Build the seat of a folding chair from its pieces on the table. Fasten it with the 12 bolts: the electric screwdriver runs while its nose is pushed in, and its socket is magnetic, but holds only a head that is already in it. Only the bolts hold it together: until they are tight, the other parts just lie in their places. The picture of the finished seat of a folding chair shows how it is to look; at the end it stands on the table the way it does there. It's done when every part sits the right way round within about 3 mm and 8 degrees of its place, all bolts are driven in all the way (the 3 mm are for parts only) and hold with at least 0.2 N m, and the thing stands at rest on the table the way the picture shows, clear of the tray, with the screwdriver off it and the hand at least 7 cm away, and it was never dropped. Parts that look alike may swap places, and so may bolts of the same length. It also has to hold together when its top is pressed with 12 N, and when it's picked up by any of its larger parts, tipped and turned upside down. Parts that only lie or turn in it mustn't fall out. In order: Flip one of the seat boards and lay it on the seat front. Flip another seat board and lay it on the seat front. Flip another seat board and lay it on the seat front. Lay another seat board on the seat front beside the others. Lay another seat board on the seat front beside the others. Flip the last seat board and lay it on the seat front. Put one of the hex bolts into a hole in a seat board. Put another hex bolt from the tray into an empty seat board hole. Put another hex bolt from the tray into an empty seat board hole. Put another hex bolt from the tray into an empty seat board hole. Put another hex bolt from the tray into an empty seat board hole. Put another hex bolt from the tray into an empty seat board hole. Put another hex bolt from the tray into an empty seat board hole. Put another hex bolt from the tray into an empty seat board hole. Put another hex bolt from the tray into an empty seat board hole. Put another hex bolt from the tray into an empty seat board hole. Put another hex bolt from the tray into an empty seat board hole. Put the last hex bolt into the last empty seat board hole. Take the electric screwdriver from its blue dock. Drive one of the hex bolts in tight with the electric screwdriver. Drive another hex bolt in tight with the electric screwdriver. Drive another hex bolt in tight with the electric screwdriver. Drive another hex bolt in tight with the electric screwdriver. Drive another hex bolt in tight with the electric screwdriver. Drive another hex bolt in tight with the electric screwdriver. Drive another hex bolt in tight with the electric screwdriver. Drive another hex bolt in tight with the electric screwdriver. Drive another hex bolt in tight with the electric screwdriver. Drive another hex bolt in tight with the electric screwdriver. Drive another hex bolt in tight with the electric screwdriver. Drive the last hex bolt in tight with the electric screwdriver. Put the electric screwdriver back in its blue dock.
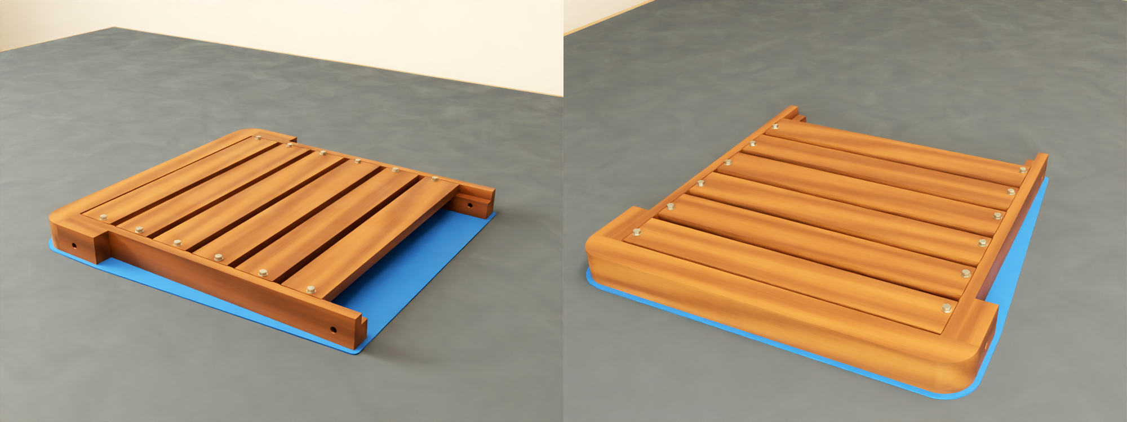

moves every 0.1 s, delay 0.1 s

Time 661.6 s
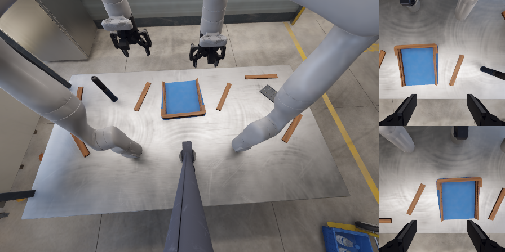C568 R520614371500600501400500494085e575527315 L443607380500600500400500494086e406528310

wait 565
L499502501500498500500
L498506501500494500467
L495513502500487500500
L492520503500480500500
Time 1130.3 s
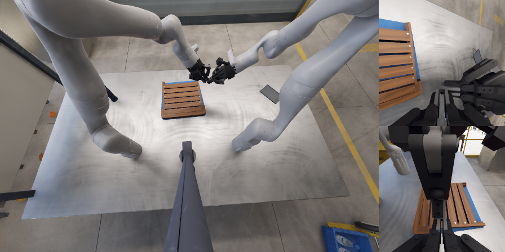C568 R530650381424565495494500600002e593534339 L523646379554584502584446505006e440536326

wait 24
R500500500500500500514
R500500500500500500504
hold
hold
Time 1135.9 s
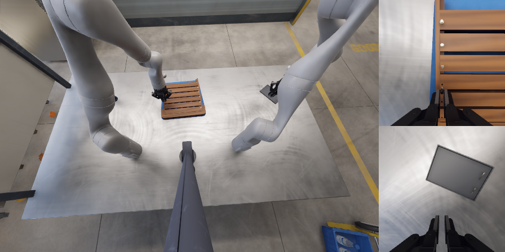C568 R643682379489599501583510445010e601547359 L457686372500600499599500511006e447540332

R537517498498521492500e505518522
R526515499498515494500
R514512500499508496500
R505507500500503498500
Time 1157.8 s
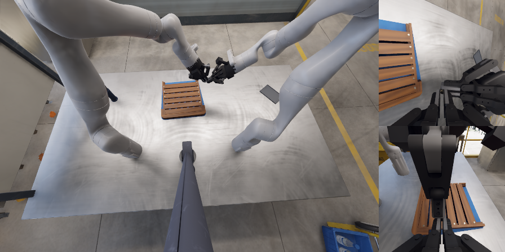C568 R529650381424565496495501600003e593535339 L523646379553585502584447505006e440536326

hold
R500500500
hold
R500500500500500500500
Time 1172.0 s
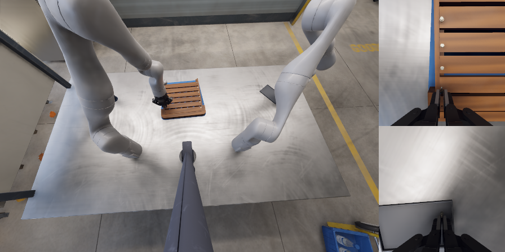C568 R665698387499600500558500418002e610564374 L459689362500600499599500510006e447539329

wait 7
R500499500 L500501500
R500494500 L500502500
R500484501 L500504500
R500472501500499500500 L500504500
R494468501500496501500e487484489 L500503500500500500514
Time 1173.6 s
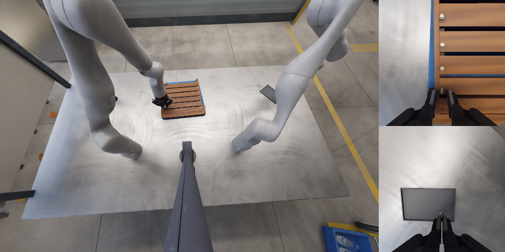C568 R656682387493600501570506429002e603551364 L459691361500600499599500511011e448540330

R451488497502473509500 L501494500e500497493
R450488497503473509500 L504487501500500499500
R450488497504474509500 L511479502500500497500
R450488497505474510500e493488484 L521473504501500494500
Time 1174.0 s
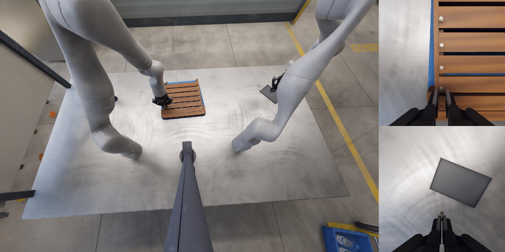C568 R635677386481598500591518462002e600544355 L460687362501600499599499511012e446537326

R450488498506474510500 L532471505501501491500
R451488499507474510500 L539470506501501490500
R451487498508475510500 L541469506500501489500
R451487497508475510500 L542469506500501488500
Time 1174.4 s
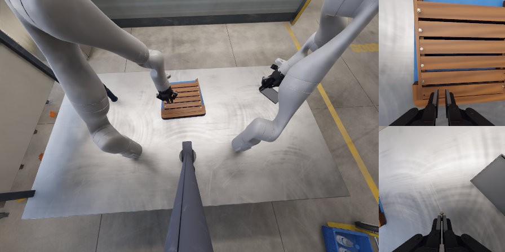C568 R613672385468595499595532502002e597540348 L474674364514599501599486509012e439533319

R451486497509475510500 L543469507500501488500
R451486498510476510500 L544469507501501488500
R452487499512477510500 L545468508501501488500
R451488499512477510500 L545469509501501488500
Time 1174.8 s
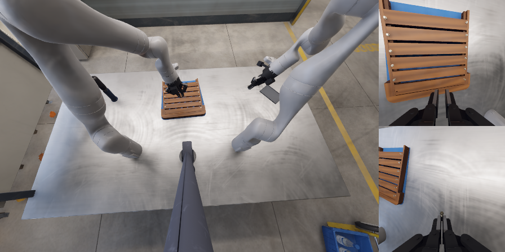C568 R592666384456590498582541540002e596536342 L492661367530595502595470508012e436532317

R451488498513477510500 L544471508501501488500
R451488498514477510500 L542472508501501488500
R453488498514478510500 L541472508500501488500
R452487498514478511500e497499498 L535476507500500490500e503501502
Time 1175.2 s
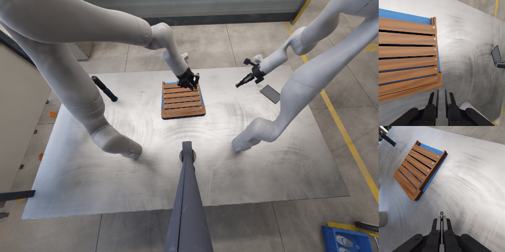C568 R572661383444583498556540573002e595535338 L511648370546589502589454506012e435532318

R450487498516479511500 L525483504500500493500
R449488498517480510500 L514490503501500496500
R450488499518481510500 L505496502
R451488499518481511500 L502499500500500499500
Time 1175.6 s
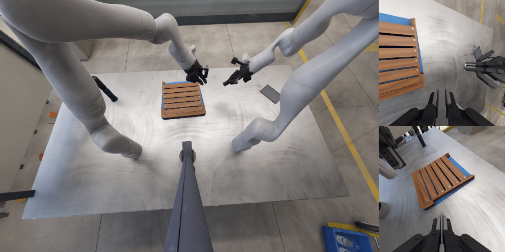C568 R550655382434575497525526593002e593534337 L520642372553585503585447505012e436532318

R453488500517482510500
R460489499515485509500
R472492499511489507500
R484496500506494504500
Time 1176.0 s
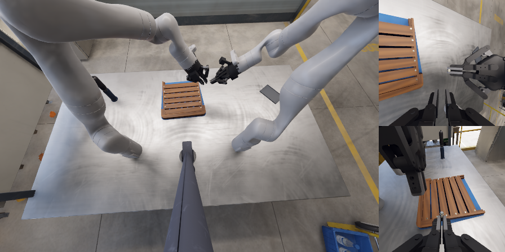C568 R532651381425566496498504600002e593534339 L520642372553585503584447505012e436532318

R493498501502498502500
hold
hold
hold
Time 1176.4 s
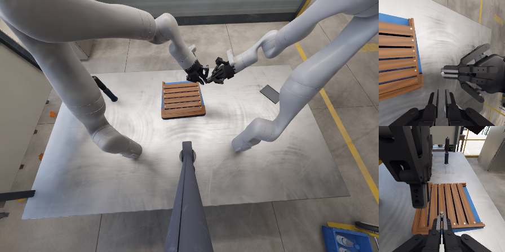C568 R529650381424565495494500600002e593535339 L520642372553585503584447505012e436532318

hold
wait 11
L501501504
L502503510
L504505516
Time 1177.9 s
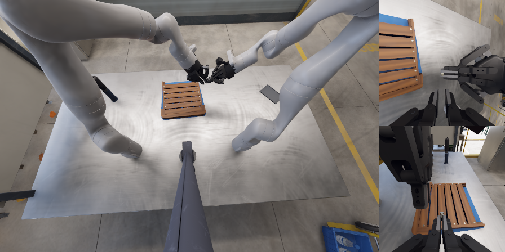C568 R529650381424565495495501600002e593535339 L521642374553585503584447505012e437533320

L505507517
L505508514
L504507507
L503504502
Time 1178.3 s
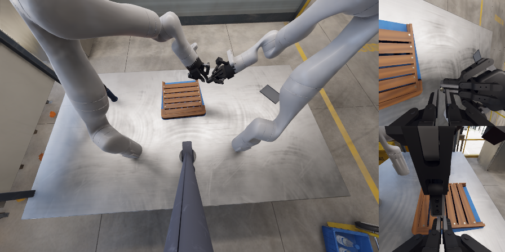C568 R529650381424565495495501600002e593535339 L523645379553585502584447505012e440535325

hold
hold
hold
L500500500500500500497
hold
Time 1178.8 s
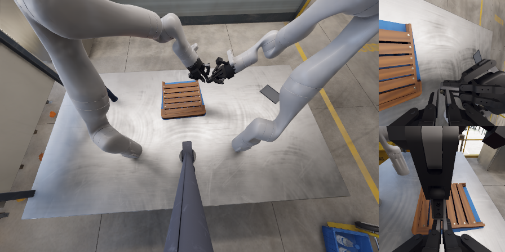C568 R529650381424565495495501600002e593535339 L523646379553585502584447505012e440536325

hold
hold
L500500500500500500492
hold
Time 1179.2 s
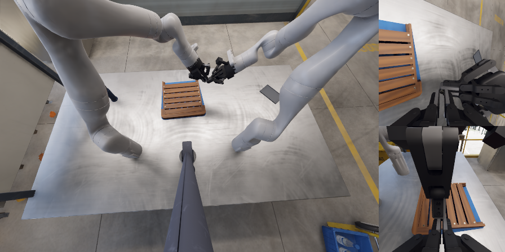C568 R529650381424565495495501600002e593535339 L523646379553585502584447505005e440536325

hold
R500500500
hold
hold
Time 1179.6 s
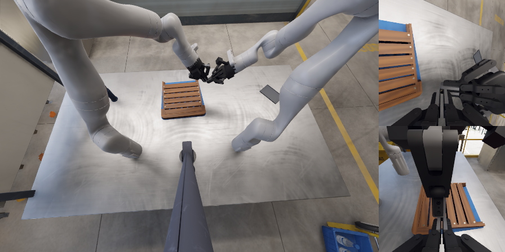C568 R529650381424565495495501600002e593535339 L523646379553585502584447505005e440536325

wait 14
R500500500500500500514
R500500500500500500504
hold
hold
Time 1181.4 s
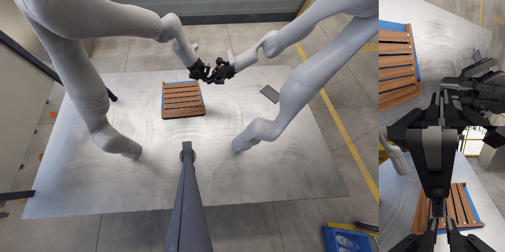C568 R529650381424565495494501600010e593535339 L523646379553585502584447505005e440536325

R502499500
R507497501
R516496502501500498500 L498502499
R527498502501500494500 L492505496500500502500
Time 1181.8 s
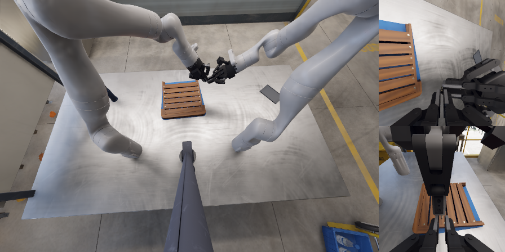C568 R533649382425566496494500600010e594534338 L523646379553585502584447505005e440536325

R536503501500500489500 L483509492500500504500
R542510502500500484500 L472515487500499507500
R544515502501500480500 L463522482499499510500
R542517503501499479500 L458524480499500511500
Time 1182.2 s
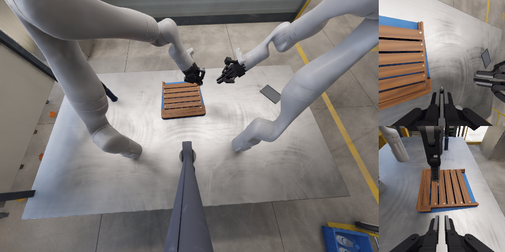C568 R549652382440580497495500600010e591532331 L512652374545589502589455506005e439534322

R537514505501499481500 L456524480499499512500
R527510504501500486500 L455524481499499512500
R516506502501500491500 L456523480499499512500
R507503500 L456524480499499512500
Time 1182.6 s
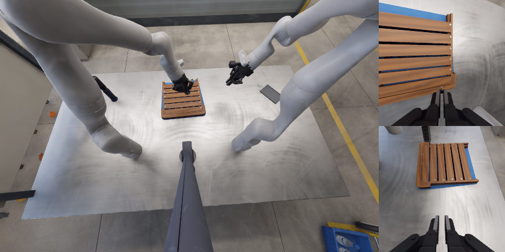C568 R561657383456590498495500600010e589531329 L495661367532595501594468508005e437532318

L456523480499499512500
L456523479499499512500
L456523480499499512500
L456525481499500512500
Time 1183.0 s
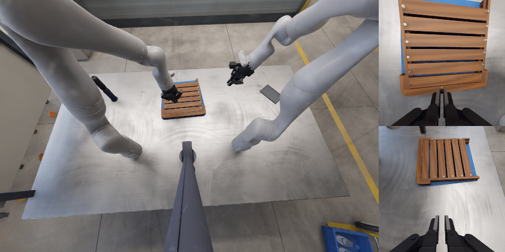C568 R562657383458591498495500600010e589531329 L476671358516599500598484510005e438532315

L460526483499500511500
L468525486499499509500
L479522491500499506500
L489517495
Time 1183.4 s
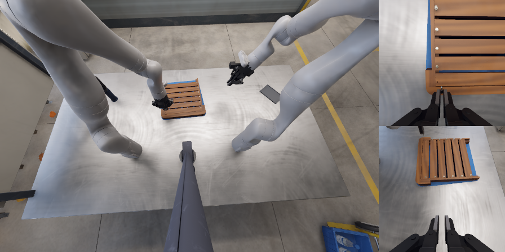C568 R562657383458591498494500600010e588531329 L460683351501600499599499511005e443534318

L497510499
L500504500500500501500
hold
hold
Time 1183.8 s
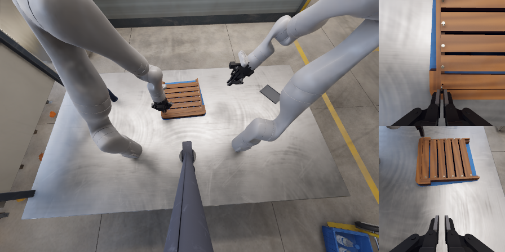C568 R562657383458591498494500600010e588531329 L459685351500600499599500511005e445535320

hold
L500500500
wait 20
L500503500
L501506500
L501507500
L501506501
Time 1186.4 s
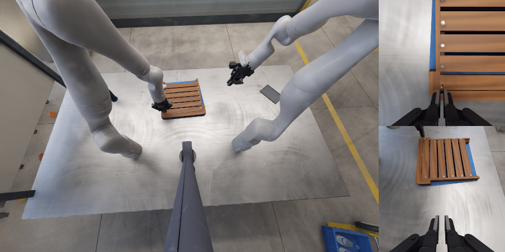C568 R562657383458591498494500600010e588531329 L460687351500600499599500511005e446536322

L501504500
L501503500
hold
hold
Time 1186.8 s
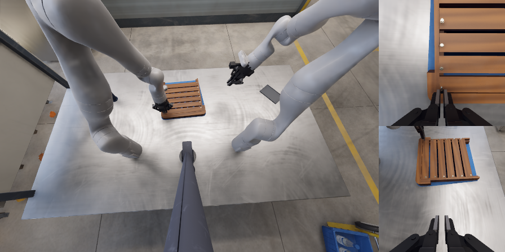C568 R562657383458591498494500600010e588531329 L460689351500600499599500511005e447537323

hold
hold
hold
hold
hold
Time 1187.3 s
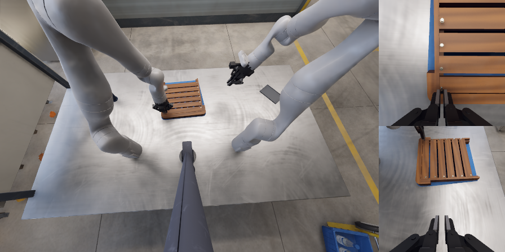C568 R562657383458591498494500600010e588531329 L460689351500600499599500511005e447537323

hold
hold
hold
hold
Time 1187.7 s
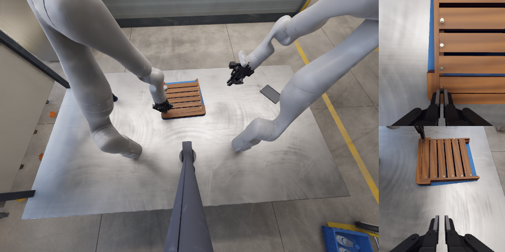C568 R562657383458591498494500600010e588531329 L460689351500600499599500511005e447537323

hold
hold
hold
hold
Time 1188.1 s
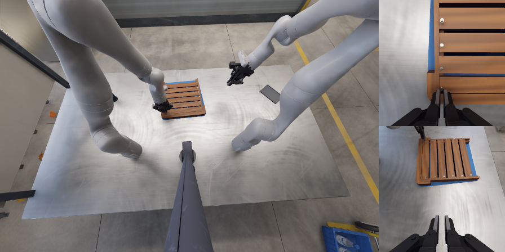C568 R562657383458591498494500600010e588531329 L460689351500600499599500511005e447537323

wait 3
L500501500
L500502500
L500503500
L500504500
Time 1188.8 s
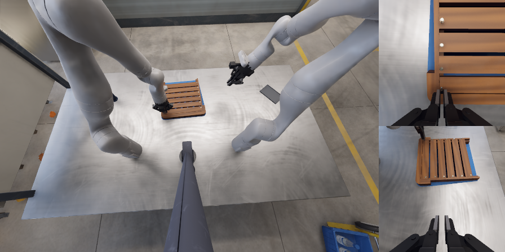C568 R562657383458591498494500600010e588531329 L460689351500600499599500511005e448537324

L500503500500500500514
L500501500500500500506
hold
hold
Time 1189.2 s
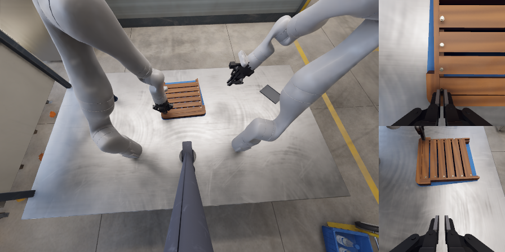C568 R562657383458591498494500600010e588531329 L460690351500600499599500511018e448538324

hold
hold
L500498500
L500494500
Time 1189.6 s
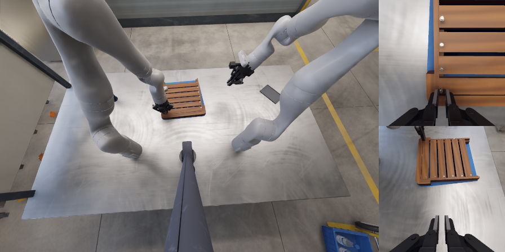C568 R562657383458591498494500600010e588531329 L460690351500600499599500511012e448538324

L497487502500501500500
L488480507500503500500
L478475513500506500540
L467473518500508500540
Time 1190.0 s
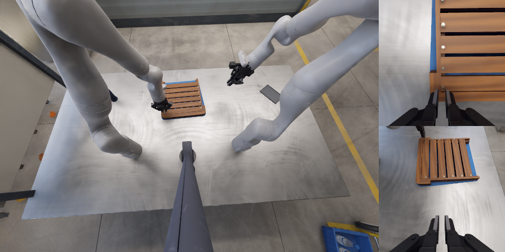C568 R562657383458591498494500600010e588531329 L458685352500600500600500509012e444535320

L460473521500509500540
L457473524501510499539
L457473524501510500500e477494489
L456474523500510500500
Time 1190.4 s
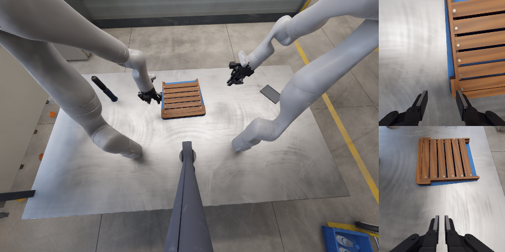C568 R562657383458591498495500600010e589531329 L440672362501600501600499494059e427530314

L457474523500510500500
L457474524501510500500
L457473524501510501500
L456473523500510500500
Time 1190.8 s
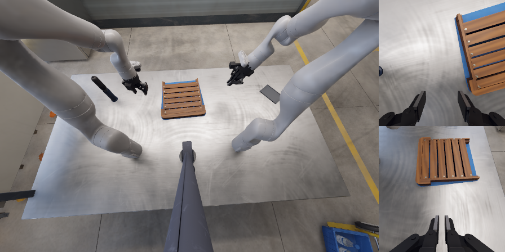C568 R562657383458591498494500600010e588531329 L421660372502600502598499478059e420528311

L457473522500510500500
L456475522500510500500
L455476521500510500500
L452480515500510500500
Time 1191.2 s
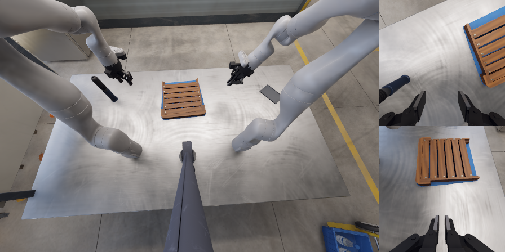C568 R562657383458591498494500600010e588531329 L405650380502600502594499465059e417529313

L450483509501510500500
L448486504501510500500
L447486501501510500500
L447487500500510500500
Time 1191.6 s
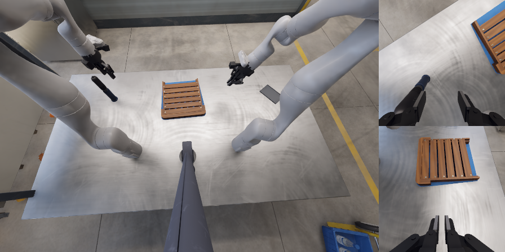C568 R562657383458591498495500600010e588531329 L381641385503600503586499450059e410530318

L452489500500509500500
L465493500500506500500
L479496500500504500500
L491498500
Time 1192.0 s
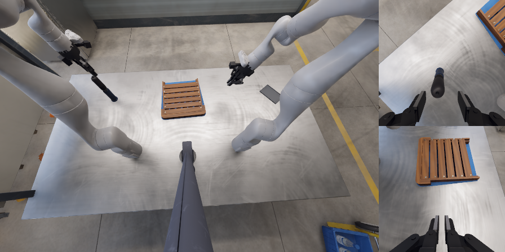C568 R562657383458591498494500600010e589531329 L363637385504600503580499440059e404532322

hold
hold
hold
hold
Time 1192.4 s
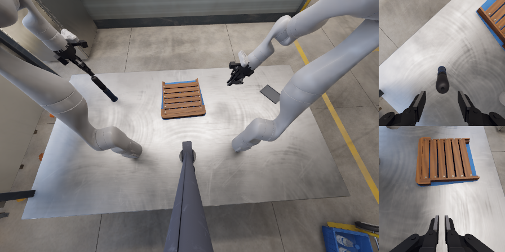C568 R562657383458591498494500600010e588531329 L362636385504600503579499439059e404532322

L500500500
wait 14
L500504499
L501509499
L501517499501500500500
L500523499e502502507
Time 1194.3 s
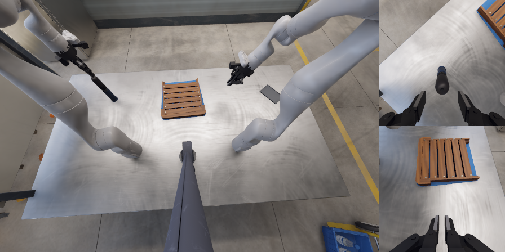C568 R562657383458591498494500600010e588531329 L362638385504600503579499439059e404532323

L499530498
L499533499
L499531498500500501500
L499524498
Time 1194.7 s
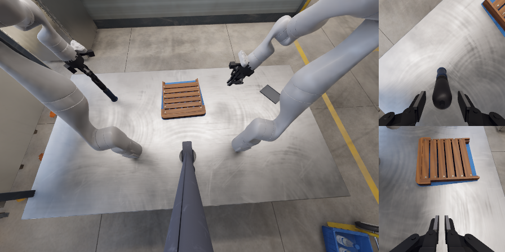C568 R562657383458591498494500600010e588531329 L362650384504600504579499439059e403534327

L500515499
L500509499
hold
L500501500
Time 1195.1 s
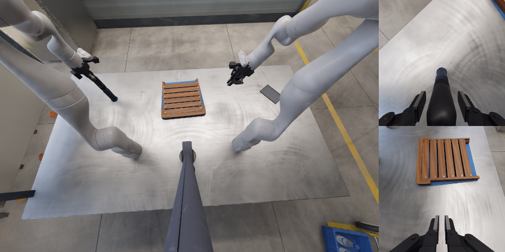C568 R562657383458591498494500600010e588531329 L362658384503600504579500439059e402535330

hold
L500500500500500500465
hold
hold
hold
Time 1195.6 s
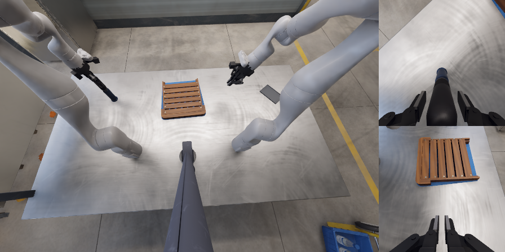C568 R562657383458591498494500600010e588531329 L362658384503600504579500439038e402535330

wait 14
L500499500
L500495500
L500487500
L500473501
